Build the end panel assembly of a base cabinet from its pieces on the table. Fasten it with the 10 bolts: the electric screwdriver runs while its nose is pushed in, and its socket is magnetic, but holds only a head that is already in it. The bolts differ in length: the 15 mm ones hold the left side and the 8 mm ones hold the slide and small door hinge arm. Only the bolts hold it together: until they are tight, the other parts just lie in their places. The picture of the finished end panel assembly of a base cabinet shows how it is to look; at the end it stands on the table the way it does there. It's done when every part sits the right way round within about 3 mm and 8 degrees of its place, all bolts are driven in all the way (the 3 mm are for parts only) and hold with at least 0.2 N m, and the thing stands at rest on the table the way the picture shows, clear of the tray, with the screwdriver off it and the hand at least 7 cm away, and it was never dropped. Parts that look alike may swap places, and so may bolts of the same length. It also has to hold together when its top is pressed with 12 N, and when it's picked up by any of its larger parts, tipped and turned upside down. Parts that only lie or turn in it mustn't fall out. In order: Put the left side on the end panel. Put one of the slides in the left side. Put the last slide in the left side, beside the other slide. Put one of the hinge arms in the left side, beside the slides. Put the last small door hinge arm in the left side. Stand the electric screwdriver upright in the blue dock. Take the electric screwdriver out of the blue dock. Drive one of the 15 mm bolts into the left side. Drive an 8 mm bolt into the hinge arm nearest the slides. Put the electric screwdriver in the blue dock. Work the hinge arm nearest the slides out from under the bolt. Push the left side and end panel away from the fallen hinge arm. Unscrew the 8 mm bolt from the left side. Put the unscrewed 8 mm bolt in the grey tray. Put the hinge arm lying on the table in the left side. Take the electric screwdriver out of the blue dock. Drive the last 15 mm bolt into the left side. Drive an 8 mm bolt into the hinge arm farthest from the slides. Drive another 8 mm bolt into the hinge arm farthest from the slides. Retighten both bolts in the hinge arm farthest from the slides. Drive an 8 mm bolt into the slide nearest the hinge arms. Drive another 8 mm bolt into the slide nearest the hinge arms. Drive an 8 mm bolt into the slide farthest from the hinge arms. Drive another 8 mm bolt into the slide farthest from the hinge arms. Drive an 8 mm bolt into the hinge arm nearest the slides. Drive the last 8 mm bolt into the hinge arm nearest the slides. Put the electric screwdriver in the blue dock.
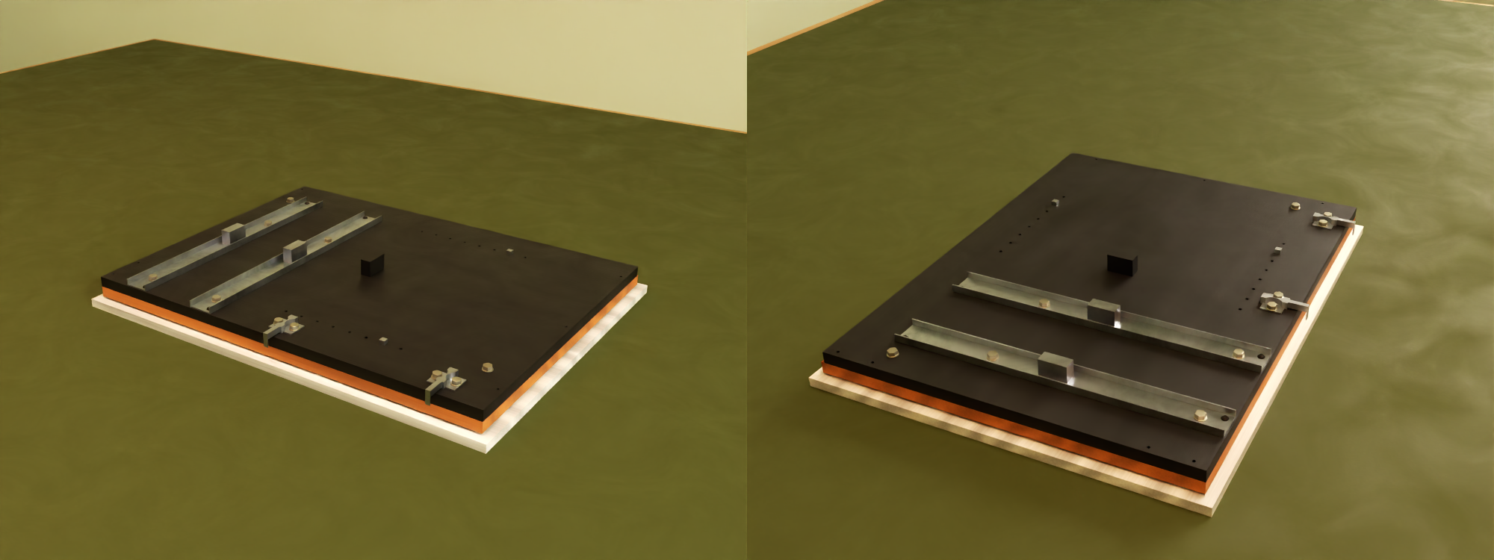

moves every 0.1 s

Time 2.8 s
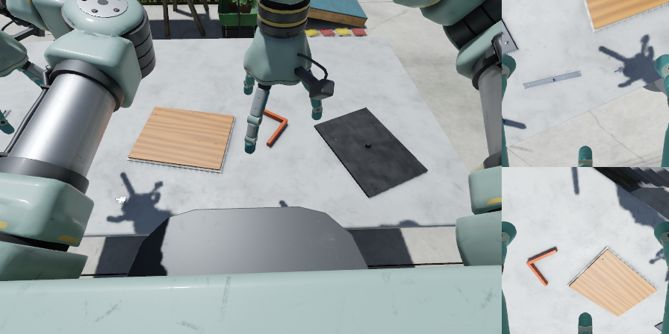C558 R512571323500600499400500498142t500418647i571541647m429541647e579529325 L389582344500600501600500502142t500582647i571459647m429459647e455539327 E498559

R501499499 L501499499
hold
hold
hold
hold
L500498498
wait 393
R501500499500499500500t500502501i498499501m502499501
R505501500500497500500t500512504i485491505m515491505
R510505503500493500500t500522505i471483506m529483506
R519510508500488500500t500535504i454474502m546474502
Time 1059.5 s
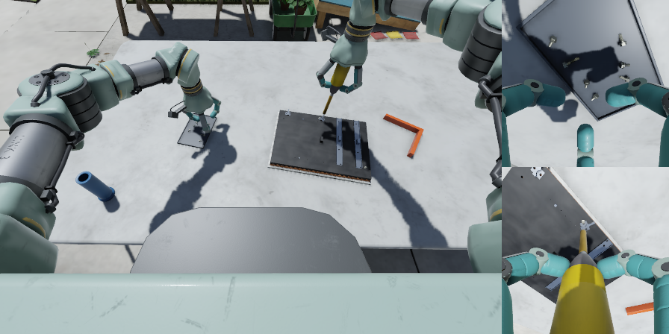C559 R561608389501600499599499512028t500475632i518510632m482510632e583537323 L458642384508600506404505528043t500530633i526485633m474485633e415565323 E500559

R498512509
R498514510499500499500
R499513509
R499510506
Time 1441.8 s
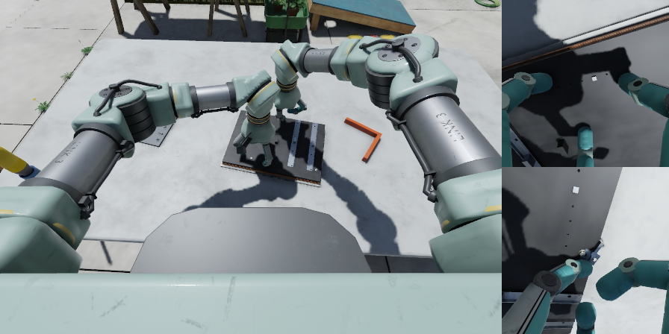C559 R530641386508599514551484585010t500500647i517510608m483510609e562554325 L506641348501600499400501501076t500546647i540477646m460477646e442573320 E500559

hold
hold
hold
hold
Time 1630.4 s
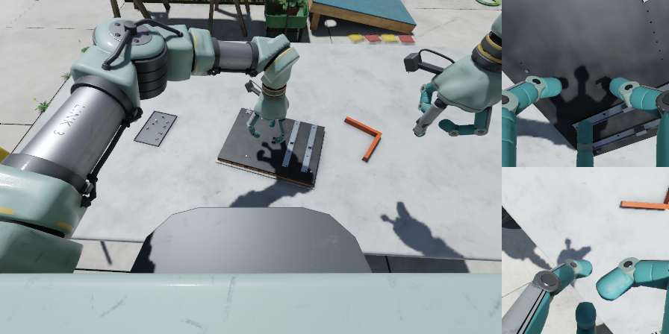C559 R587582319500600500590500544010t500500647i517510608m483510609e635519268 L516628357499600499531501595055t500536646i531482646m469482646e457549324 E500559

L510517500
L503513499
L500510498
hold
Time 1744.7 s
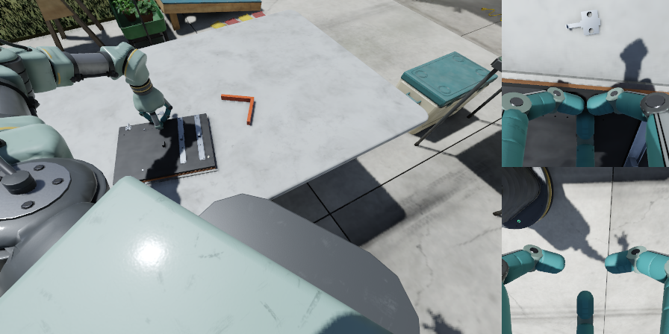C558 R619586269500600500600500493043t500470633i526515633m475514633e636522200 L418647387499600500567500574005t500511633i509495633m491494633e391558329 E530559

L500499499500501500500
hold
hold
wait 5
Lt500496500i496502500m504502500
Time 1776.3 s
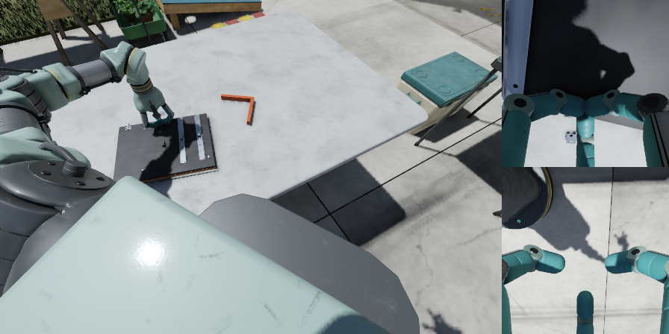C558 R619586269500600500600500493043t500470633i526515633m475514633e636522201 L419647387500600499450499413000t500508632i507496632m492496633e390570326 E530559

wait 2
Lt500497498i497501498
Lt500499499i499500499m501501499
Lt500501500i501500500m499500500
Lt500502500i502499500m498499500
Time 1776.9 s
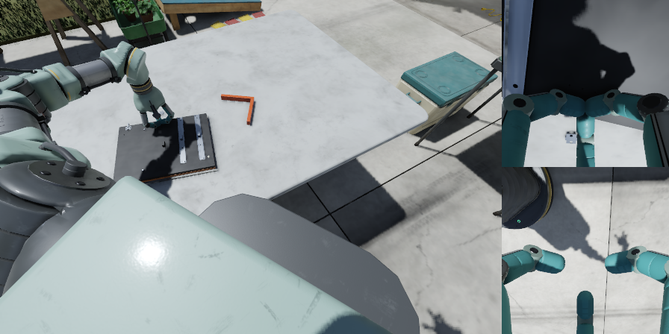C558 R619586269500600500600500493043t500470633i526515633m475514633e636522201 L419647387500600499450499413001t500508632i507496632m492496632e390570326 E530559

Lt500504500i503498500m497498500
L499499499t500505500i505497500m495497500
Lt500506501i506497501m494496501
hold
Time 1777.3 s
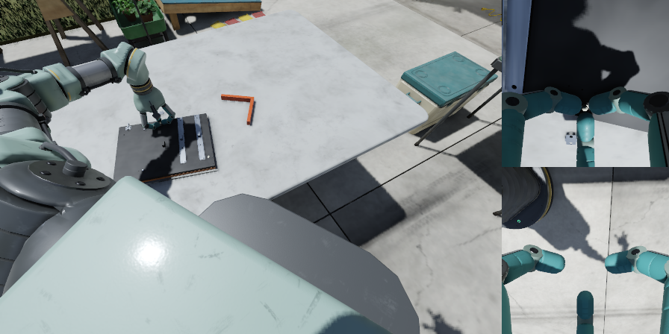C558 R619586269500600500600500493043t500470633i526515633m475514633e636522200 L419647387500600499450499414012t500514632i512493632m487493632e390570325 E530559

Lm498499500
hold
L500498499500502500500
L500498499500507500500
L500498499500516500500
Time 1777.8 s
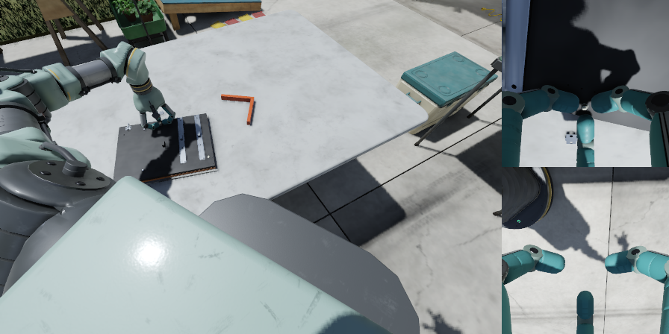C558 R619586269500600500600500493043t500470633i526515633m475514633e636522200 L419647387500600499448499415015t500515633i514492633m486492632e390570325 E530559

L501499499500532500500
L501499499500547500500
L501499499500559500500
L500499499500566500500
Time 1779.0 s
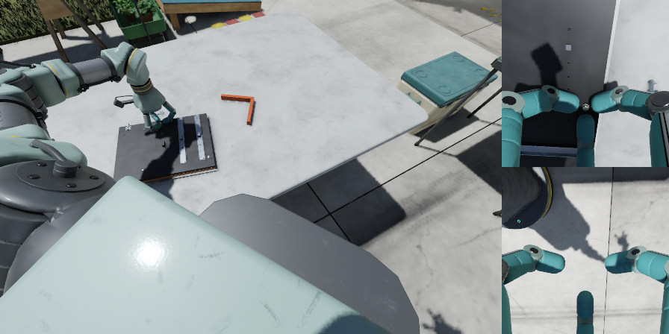C558 R619586269500600500600500493043t500470633i526515633m475514633e636522200 L419647386499600499434500575015t500515633i514492633m486492632e390567326 E530559

L500498499500572499500
L500498499500572499500
L500498499500572499500
L500498499500572499500
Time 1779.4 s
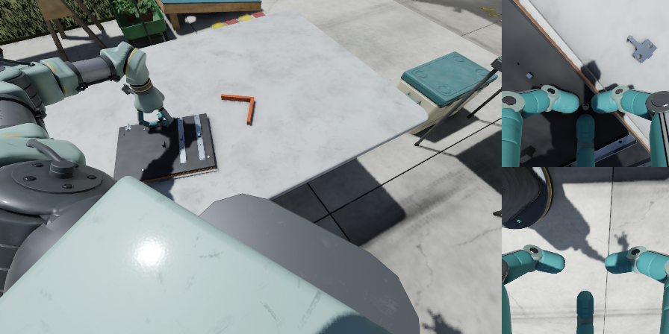C558 R619586269500600500600500493043t500470633i526515633m475514633e636522200 L419647387500600499503501600015t500515633i514492633m486492632e390566327 E530559

L499499499500572500500
L499498499500573500500
L500498499500573500500
L500498499500572499500
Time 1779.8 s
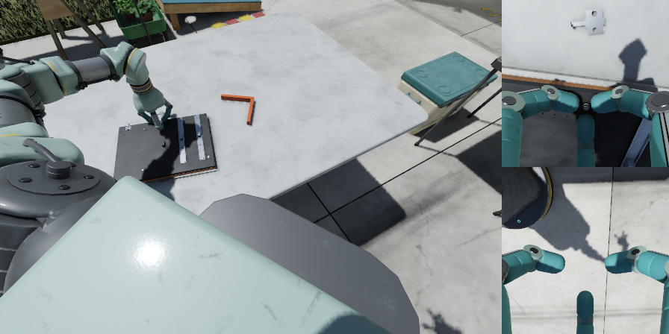C558 R619586269500600500600500493043t500470633i526515633m475514633e636522200 L418647387499600499571501571015t500515633i514492633m486492632e390565327 E530559

L501498499500572499500
L500499499500572499500
L501499499500572499500
L500499499500572499500
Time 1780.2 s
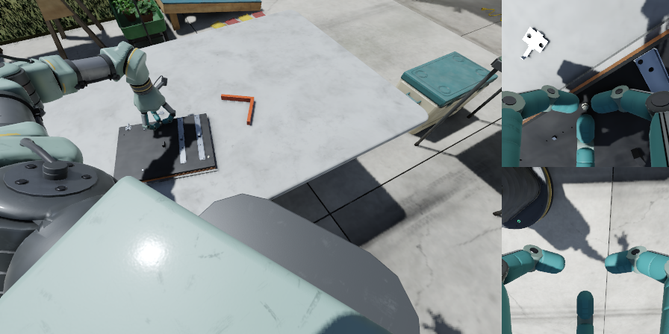C558 R619586269500600500600500493043t500470633i526515633m475514633e636522200 L419647387500600499600500503015t500515633i514492633m486492632e390564327 E530559

L500499499500572499500
L500499498500572500500
L500498498500571500500
L500498499500567500500
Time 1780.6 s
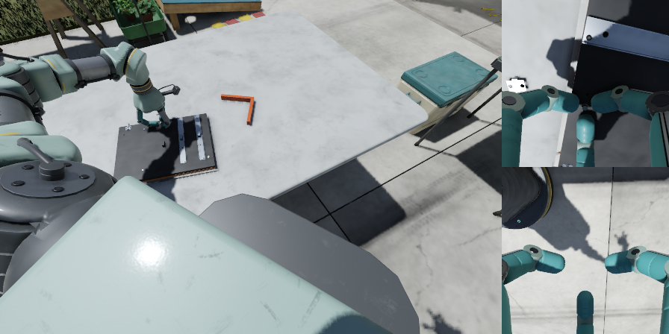C558 R619586269500600500600500493043t500470633i526515633m475514633e636522200 L419647387500600499576499434015t500515633i514492633m486492632e390563328 E530559

L500498499500555499500
L500499499500541499500
L500498499500525500500
L500499499500513500500
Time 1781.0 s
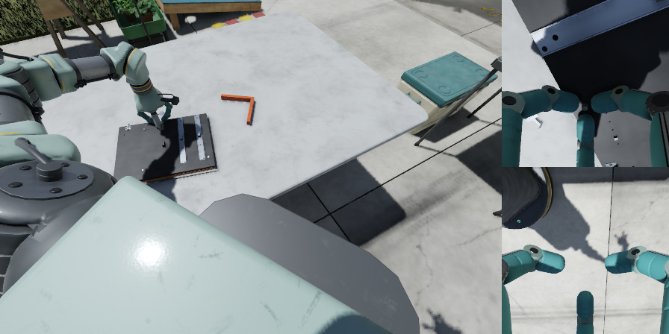C558 R619586269500600500600500493043t500470633i526515633m475514633e636522200 L419647387500600499535499406015t500515633i514492633m486492632e390563328 E530559

hold
L500499499500502500500
hold
hold
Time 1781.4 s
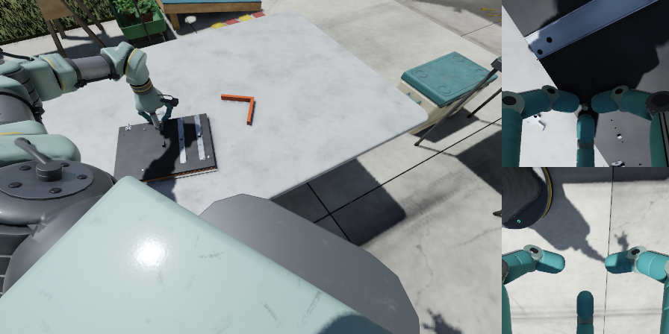C558 R619586269500600500600500493043t500470633i526515633m475514633e636522200 L419647387500600499530499405015t500515633i514492633m486492632e390563328 E530559

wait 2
Lt500498500i498501500m501500501
Lt500494500i495503500m504502501
hold
Lt500495500i495503500m505503500
Lt500495500i495503500m505503500
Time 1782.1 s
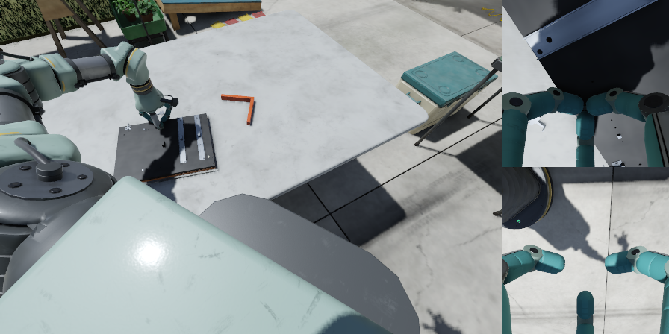C558 R619586269500600500600500493043t500470633i526515633m475514633e636522200 L419647387500600499530499405006t500510633i510494633m489494633e390563328 E530559

Lt500495500i495503500m505503500
Lt500500499i500500499m505503499
L500499499t500498498i497502497m503502497
Lt500497497i494503495m505503495
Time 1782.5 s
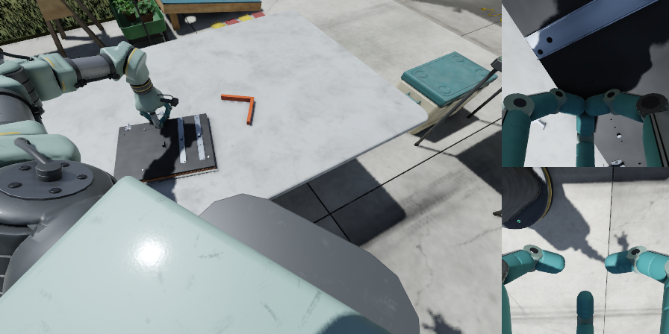C558 R619586269500600500600500493043t500470633i526515633m475514633e636522201 L419647387500600499530499405001t500508633i508496634m493496634e390563328 E530559

Lt500496497i494503496
Lm504502497
Li495503497
hold
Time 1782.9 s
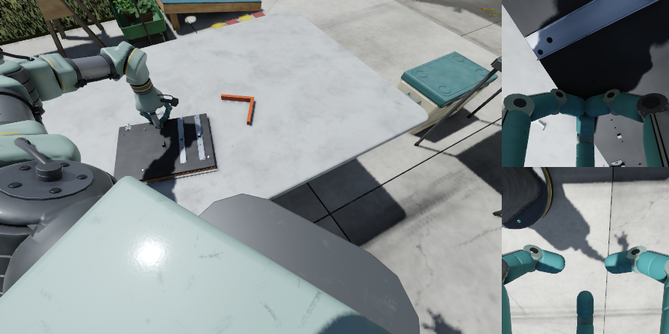C558 R619586269500600500600500493043t500470633i526515633m475514633e636522200 L419647387500600499530499405000t500508633i507496633m493496633e390563328 E530559

hold
hold
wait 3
L500499498500496500500
L500499499500489500500i496504497
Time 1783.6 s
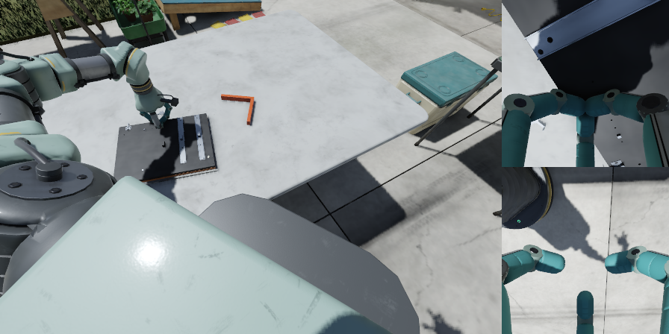C558 R619586269500600500600500493043t500470633i526515633m475514633e636522200 L419647387500600499531499405000t500508633i507496633m493496633e390563328 E530559

L500499499500475500500
L500498499500459500500
L500498499500445500500
L500498499500436501500
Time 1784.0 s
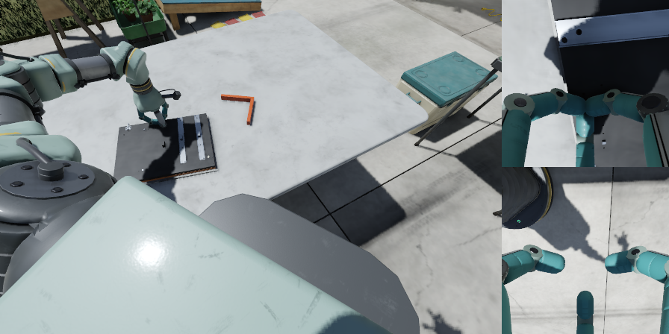C558 R619586269500600500600500493043t500470633i526515633m475514633e636522200 L419647387501600499567499426000t500508633i507496633m493496633e390563328 E530559

L500498499500431501500m503503497
L500498498500429501500
L500498498501428501500
L500498498501428501500
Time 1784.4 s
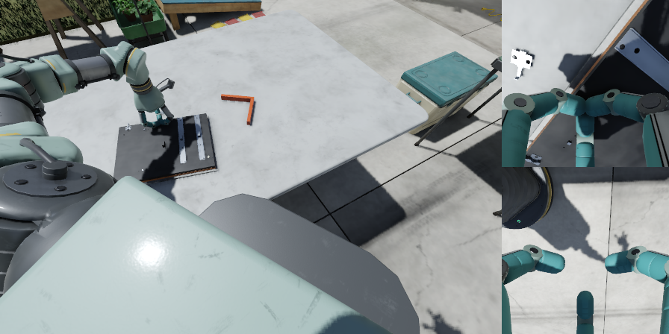C558 R619586269500600500600500493043t500470633i526515633m475514633e636522200 L419647387500600499599500489000t500508633i507496633m493496633e390564327 E530559

L500499499501428501500
L500499499500428501500i495503497
L500499499500428500500
L500499499500428500500e502501502
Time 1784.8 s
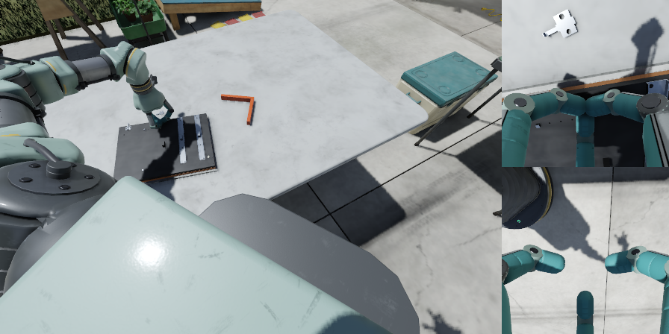C558 R619586269500600500600500493043t500470633i526515633m475514633e636522200 L419647387500600499580501560000t500508633i507496633m493496633e390565327 E530559

L500499499500428501500
L500498498500428501500
L500499498500428501500
L500499498501428501500
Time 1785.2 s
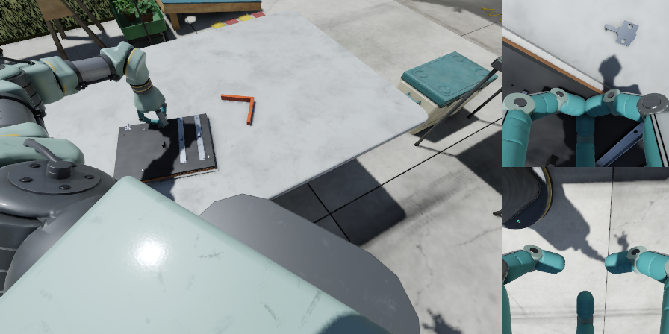C558 R619586269500600500600500493043t500470633i526515633m475514633e636522200 L419647387500600499518501598000t500508633i507497633m493496633e390565327 E530559

L500499499501427501500
L500499499500427501500
L500499499500427501500
L500499499500428500500
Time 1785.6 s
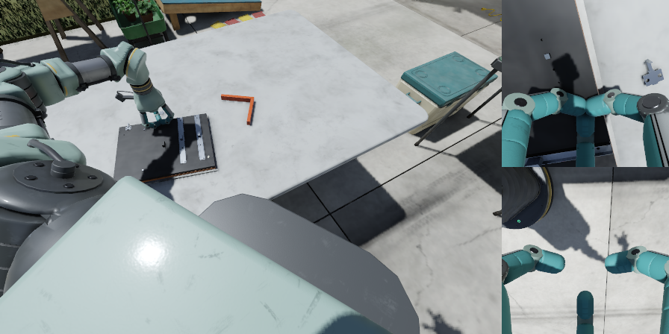C558 R619586269500600500600500493043t500470633i526515633m475514633e636522200 L419647387499600499445501584000t500508632i507497633m493496633e390566327 E530559

L500499499500428501500m503503497
L500499499500428501500
L500499499500428501500
L500500499501428501500
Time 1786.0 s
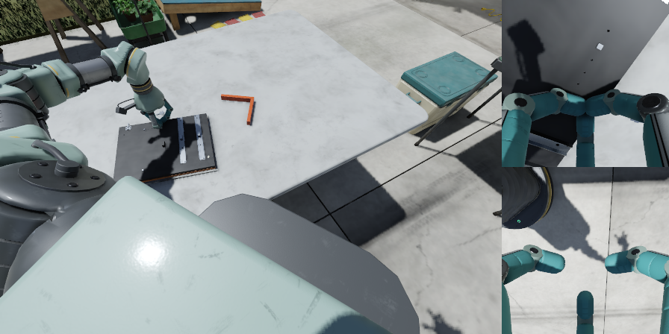C558 R619586269500600500600500493043t500470633i526515633m475514633e636522200 L419647387499600498406500533000t500508632i507497633m493496633e390567326 E530559

L500500498501428501500
L500499498501428501500i495502497
L500499499500429500500
L500499499500431500500
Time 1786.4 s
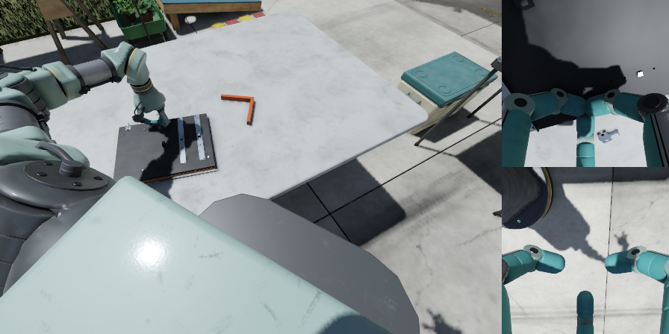C558 R619586269500600500600500493043t500470633i526515633m475514633e636522201 L419647387500600498412499452000t500508632i507496633m493496633e390569326 E530559

L500499499500440500500
L500499499500452500500
L500499499500468500500
hold
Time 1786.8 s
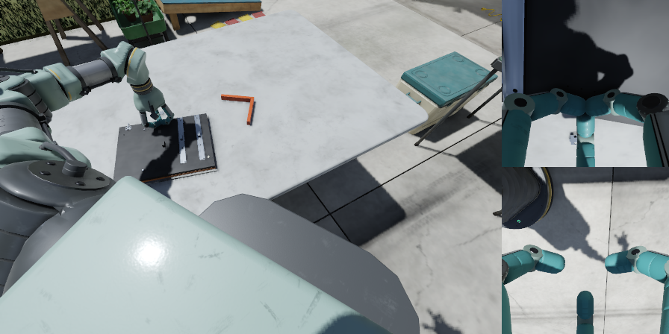C558 R619586269500600500600500493043t500470633i526515633m475514633e636522201 L419647387500600498443499418000t500508632i507496633m493496633e390570326 E530559

hold
hold
hold
hold
hold
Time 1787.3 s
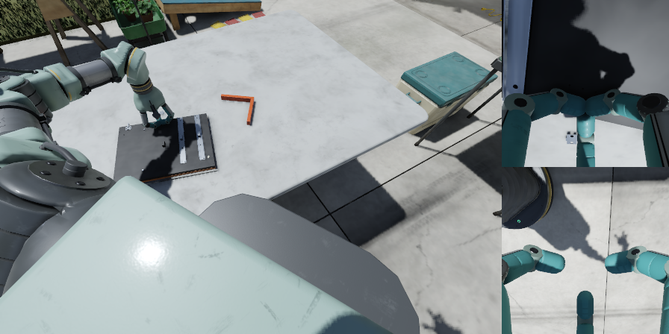C558 R619586269500600500600500493043t500470633i526515633m475514633e636522201 L419647387500600498449499414000t500508632i507496633m493496633e390570326 E530559

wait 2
Lt500498499i498501499m501502499
Lt500499500i499500500m501500500
Lt500502500i501499500m499499500
Lt500503500i503498500m497498500
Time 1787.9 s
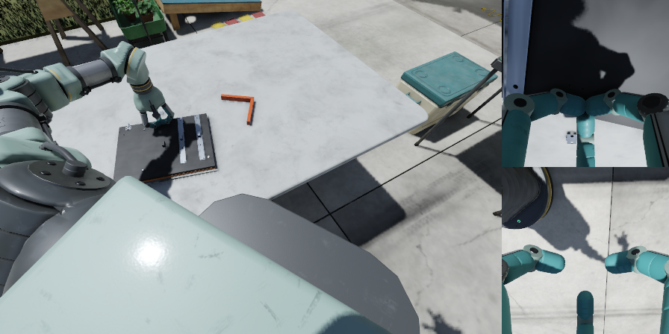C558 R619586269500600500600500493043t500470633i526515633m475514633e636522201 L419647387500600498449499414001t500509633i507496633m492496633e390570326 E530559

Lt500505500i504498500m496498500
Lt500506500i506497500m494497500
Lm496498500
Li503498500
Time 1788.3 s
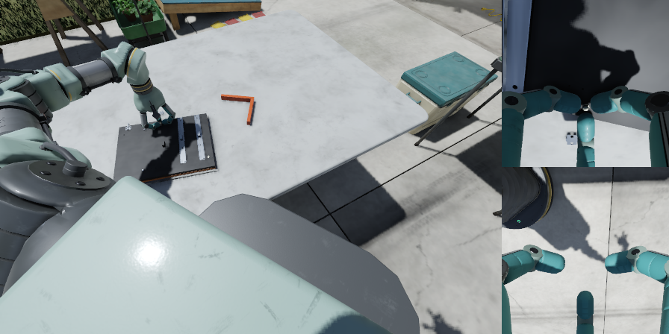C558 R619586269500600500600500493043t500470633i526515633m475514633e636522200 L419647387500600498449499414013t500515633i513493633m487493633e390570326 E530559

Lm499499500
hold
L500498499500503500500
L500498499500510500500
L500498499500523500500
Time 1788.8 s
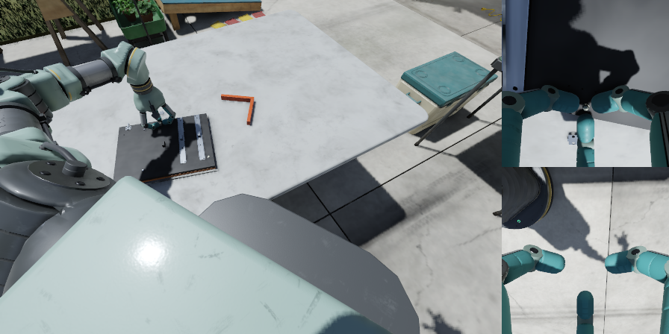C558 R619586269500600500600500493043t500470633i526515633m475514633e636522200 L419647387500600498445499417015t500515633i514492633m487493633e390570326 E530559

L500499498501539500500
L500499498501553500500
L500499498500563499500
L500498499500568499500
